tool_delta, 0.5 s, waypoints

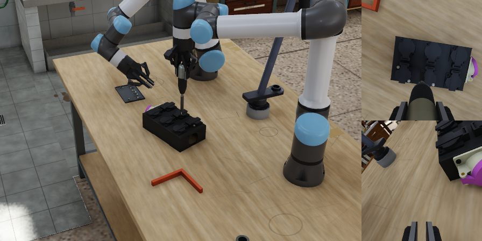R -122 1088 1934, 79 56 -26, -58 53 -62, 10. L 23 902 1692, 0 100 -1, -78 1 63, 34. Camera 1946, 1 55 83, 100 -2 0

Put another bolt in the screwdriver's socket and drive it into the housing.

R477502478486481536500 L500502501500500500490
